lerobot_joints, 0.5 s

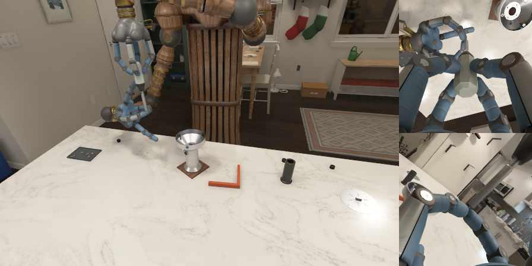R joints 88 22 -76 107 121 -71 18, 620 -210 1031, 33 91 23, 94 -34 0, 0, tips 0 -8 163, 131 0 169, 0 8 163, -132 0 168. L joints -3 106 -80 75 102 -103 8, 617 -215 1216, 2 1 -100, -30 96 0, 27, tips 0 23 177, 22 -1 177, -2 -24 178, -24 2 177. Torso joints 291. Base. Camera 1384 189 1434, -83 -18 -53, -19 98 -5
{"right_j1.pos": 88.4, "right_j2.pos": 22.4, "right_j3.pos": -76.4, "right_j4.pos": 107.1, "right_j5.pos": 120.7, "right_j6.pos": -70.8, "right_j7.pos": 17.5, "right_grip.pos": 0, "right_thumb_x.pos": 0.0, "right_thumb_y.pos": -8.3, "right_thumb_z.pos": 162.7, "right_index_x.pos": 130.9, "right_index_y.pos": 0.0, "right_index_z.pos": 168.9, "right_middle_x.pos": 0.3, "right_middle_y.pos": 8.3, "right_middle_z.pos": 163.2, "right_ring_x.pos": -131.6, "right_ring_y.pos": 0.3, "right_ring_z.pos": 168.3, "left_j1.pos": -3.4, "left_j2.pos": 106.1, "left_j3.pos": -80.3, "left_j4.pos": 75.0, "left_j5.pos": 101.9, "left_j6.pos": -103.2, "left_j7.pos": 8.2, "left_grip.pos": 14, "left_thumb_x.pos": 0.0, "left_thumb_y.pos": 23.1, "left_thumb_z.pos": 177.2, "left_index_x.pos": 22.0, "left_index_y.pos": -1.2, "left_index_z.pos": 176.8, "left_middle_x.pos": -2.4, "left_middle_y.pos": -23.8, "left_middle_z.pos": 177.5, "left_ring_x.pos": -24.5, "left_ring_y.pos": 2.0, "left_ring_z.pos": 177.4, "t1.pos": 290.6, "forward.pos": 0.0, "left.pos": 0.0, "turn_left.pos": 0.0}

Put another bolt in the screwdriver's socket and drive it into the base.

{"right_j1.pos": 88.4, "right_j2.pos": 22.4, "right_j3.pos": -76.5, "right_j4.pos": 107.1, "right_j5.pos": 120.7, "right_j6.pos": -70.8, "right_j7.pos": 17.5, "right_grip.pos": 0, "right_thumb_x.pos": 0.0, "right_thumb_y.pos": -5.9, "right_thumb_z.pos": 161.5, "right_index_x.pos": 130.1, "right_index_y.pos": 0.0, "right_index_z.pos": 169.8, "right_middle_x.pos": -0.8, "right_middle_y.pos": 5.4, "right_middle_z.pos": 160.3, "right_ring_x.pos": -130.9, "right_ring_y.pos": 0.3, "right_ring_z.pos": 168.2, "left_j1.pos": -3.4, "left_j2.pos": 106.2, "left_j3.pos": -80.1, "left_j4.pos": 74.8, "left_j5.pos": 102.0, "left_j6.pos": -103.3, "left_j7.pos": 8.1, "left_grip.pos": 6, "left_thumb_x.pos": 0.0, "left_thumb_y.pos": 2.1, "left_thumb_z.pos": 165.0, "left_index_x.pos": -6.8, "left_index_y.pos": -1.0, "left_index_z.pos": 158.4, "left_middle_x.pos": -0.6, "left_middle_y.pos": 6.3, "left_middle_z.pos": 158.5, "left_ring_x.pos": 6.5, "left_ring_y.pos": 1.0, "left_ring_z.pos": 158.4, "t1.pos": 290.7, "forward.pos": 0.1, "left.pos": 0.1, "turn_left.pos": 0.0}
